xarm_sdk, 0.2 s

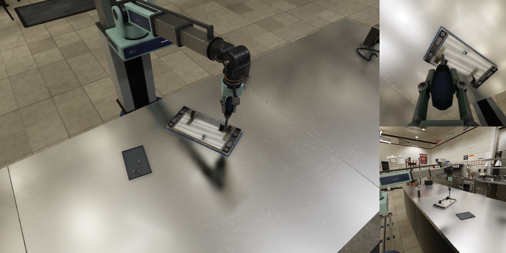R 837 47 951, 1 -1 -100, -49 -87 0, 30. Base. Camera 1359 -471 1647, -56 36 -74, 55 84 -1
arm.set_servo_cartesian([837.1, 47.1, 950.8, 179.9, -0.5, -29.3])
arm.set_gripper_position(262)
base.move(0.0, 0.0, 0.0)

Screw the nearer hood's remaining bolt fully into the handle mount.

arm.set_servo_cartesian([849.0, 41.7, 954.8, 179.9, -0.5, -48.3])
arm.set_gripper_position(6)
